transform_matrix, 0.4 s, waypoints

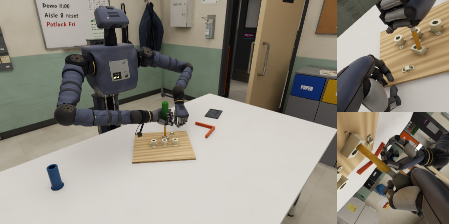R 501 87 134, 85 51 -11, -52 85 -11, 0, tips 37 65 102, 19 35 73, 6 33 72, -9 29 69, -21 28 68. L 423 174 40, -7 -16 -99, -91 41 0, 4, tips 18 -33 106, 18 -61 108, 6 -44 74, -10 -40 66, -21 -39 59. Camera 1186 -617 624, -66 63 -41, 69 73 0
right matrix: -0.036 -0.520 0.854 0.501 -0.147 0.848 0.510 0.087 -0.989 -0.107 -0.107 0.134; gripper: 0.000; thumb: 0.037 0.065 0.102; index: 0.019 0.035 0.073; middle: 0.006 0.033 0.072; ring: -0.009 0.029 0.069; little: -0.021 0.028 0.068
left matrix: -0.406 -0.912 -0.066 0.423 -0.898 0.411 -0.157 0.174 0.171 -0.004 -0.985 0.040; gripper: 0.004; thumb: 0.018 -0.033 0.106; index: 0.018 -0.061 0.108; middle: 0.006 -0.044 0.074; ring: -0.010 -0.040 0.066; little: -0.021 -0.039 0.059

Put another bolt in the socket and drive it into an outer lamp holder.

right matrix: -0.053 -0.520 0.852 0.502 -0.172 0.846 0.505 0.089 -0.984 -0.120 -0.134 0.134; thumb: 0.034 0.070 0.099; index: 0.022 0.046 0.055; middle: 0.006 0.042 0.056; ring: -0.010 0.042 0.050; little: -0.022 0.041 0.046
left matrix: -0.406 -0.912 -0.066 0.423 -0.898 0.411 -0.157 0.174 0.170 -0.004 -0.985 0.040; gripper: 0.003; index: 0.018 -0.060 0.108; little: -0.021 -0.040 0.059
